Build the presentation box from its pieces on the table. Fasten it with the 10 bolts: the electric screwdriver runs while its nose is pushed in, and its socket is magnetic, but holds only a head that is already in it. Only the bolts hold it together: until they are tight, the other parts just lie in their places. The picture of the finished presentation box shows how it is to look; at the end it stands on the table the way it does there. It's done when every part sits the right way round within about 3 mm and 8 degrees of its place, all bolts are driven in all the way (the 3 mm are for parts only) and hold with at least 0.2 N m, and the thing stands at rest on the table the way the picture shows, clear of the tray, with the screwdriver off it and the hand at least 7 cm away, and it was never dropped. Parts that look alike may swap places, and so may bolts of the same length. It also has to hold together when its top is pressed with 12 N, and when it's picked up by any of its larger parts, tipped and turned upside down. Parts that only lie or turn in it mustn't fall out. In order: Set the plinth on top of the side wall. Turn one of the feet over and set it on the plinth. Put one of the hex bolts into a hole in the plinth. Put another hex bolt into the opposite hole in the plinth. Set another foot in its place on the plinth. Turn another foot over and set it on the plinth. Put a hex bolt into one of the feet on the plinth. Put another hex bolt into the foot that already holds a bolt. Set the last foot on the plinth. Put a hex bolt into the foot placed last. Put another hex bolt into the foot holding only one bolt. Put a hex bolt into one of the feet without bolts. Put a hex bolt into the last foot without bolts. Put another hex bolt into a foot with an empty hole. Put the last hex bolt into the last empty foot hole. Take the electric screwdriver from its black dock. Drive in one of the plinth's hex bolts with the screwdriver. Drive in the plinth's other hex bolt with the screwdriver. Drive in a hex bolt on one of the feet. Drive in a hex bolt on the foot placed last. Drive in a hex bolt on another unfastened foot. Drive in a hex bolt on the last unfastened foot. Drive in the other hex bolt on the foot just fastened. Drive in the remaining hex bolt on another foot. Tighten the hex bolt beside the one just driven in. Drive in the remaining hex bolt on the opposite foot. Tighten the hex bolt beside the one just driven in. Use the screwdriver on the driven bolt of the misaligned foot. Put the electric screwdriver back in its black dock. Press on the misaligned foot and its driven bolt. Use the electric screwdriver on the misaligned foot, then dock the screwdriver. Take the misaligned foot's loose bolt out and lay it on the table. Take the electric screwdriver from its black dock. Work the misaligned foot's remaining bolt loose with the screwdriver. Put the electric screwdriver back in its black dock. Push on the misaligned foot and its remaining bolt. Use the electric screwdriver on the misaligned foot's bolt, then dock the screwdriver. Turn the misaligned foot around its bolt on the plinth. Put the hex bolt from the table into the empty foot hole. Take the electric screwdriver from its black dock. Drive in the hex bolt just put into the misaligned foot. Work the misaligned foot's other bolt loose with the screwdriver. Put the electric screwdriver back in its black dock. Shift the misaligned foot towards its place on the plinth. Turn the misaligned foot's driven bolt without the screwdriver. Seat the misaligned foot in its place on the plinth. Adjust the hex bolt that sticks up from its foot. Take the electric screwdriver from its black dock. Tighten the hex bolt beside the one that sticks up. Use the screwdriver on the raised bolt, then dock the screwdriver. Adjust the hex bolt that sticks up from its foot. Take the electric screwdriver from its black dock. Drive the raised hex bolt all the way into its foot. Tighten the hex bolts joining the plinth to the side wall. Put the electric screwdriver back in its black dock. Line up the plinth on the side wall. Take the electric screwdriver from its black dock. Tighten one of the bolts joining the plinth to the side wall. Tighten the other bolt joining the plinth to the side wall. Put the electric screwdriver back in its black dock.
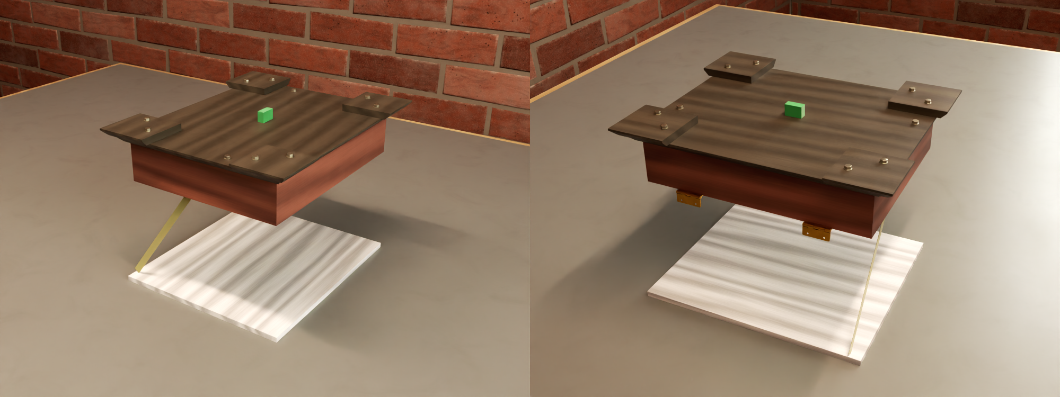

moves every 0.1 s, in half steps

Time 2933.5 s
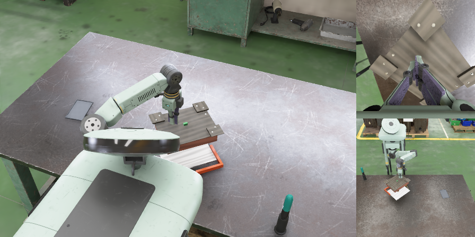C544 R489800564500600499542501591000e419760511

hold
hold
hold
hold
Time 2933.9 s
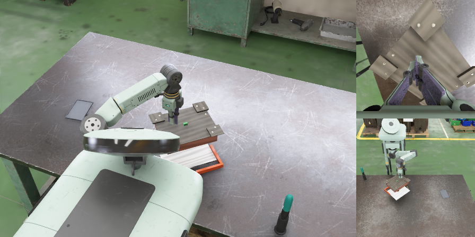C544 R489800564500600499542501591000e419760511

hold
hold
hold
hold
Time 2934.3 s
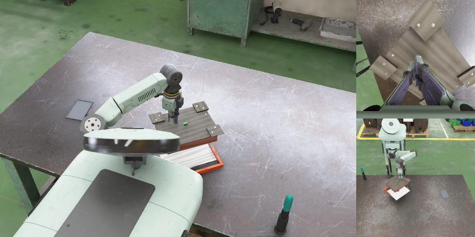C544 R489800564500600499542501591000e419760511

hold
hold
hold
hold
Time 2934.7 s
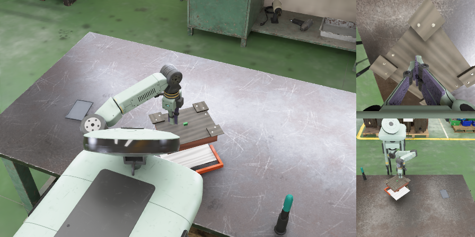C544 R489800564500600499542501591000e419760511

hold
hold
hold
hold
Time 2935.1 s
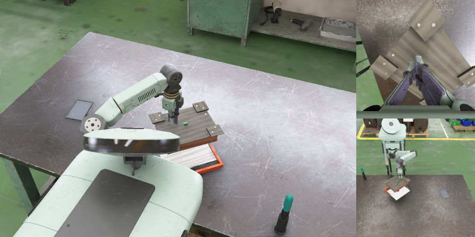C544 R489800564500600499542501591000e419760511

hold
hold
hold
hold
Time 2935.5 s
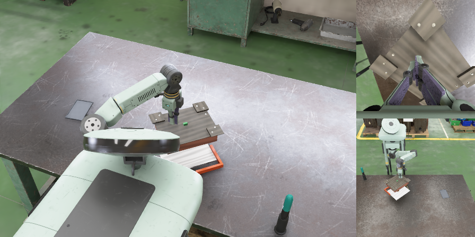C544 R489800564500600499542501591000e419760511

hold
hold
hold
hold
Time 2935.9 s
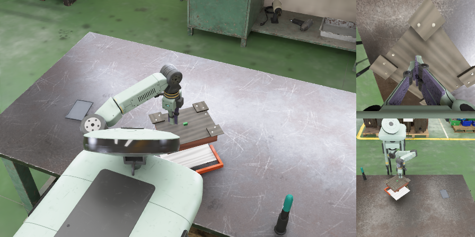C544 R489800564500600499542501591000e419760511

hold
hold
hold
hold
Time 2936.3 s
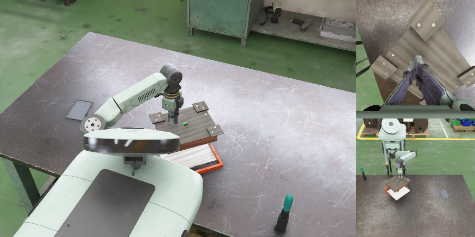C544 R489800564500600499542501591000e419760511

hold
hold
hold
hold
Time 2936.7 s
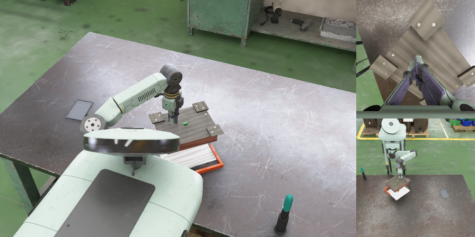C544 R489800564500600499542501591000e419760511

hold
hold
hold
hold
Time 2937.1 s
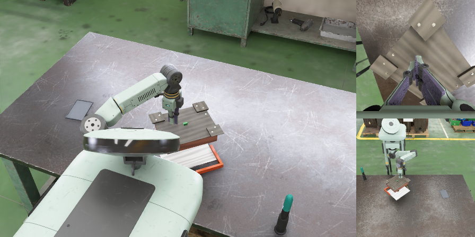C544 R489800564500600499542501591000e419760511

hold
hold
hold
hold
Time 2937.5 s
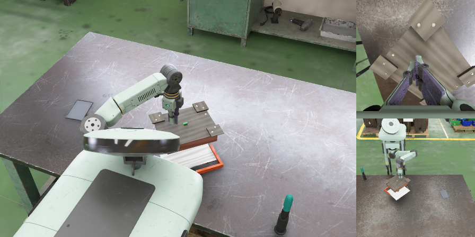C544 R489800564500600499542501591000e419760511

hold
hold
hold
hold
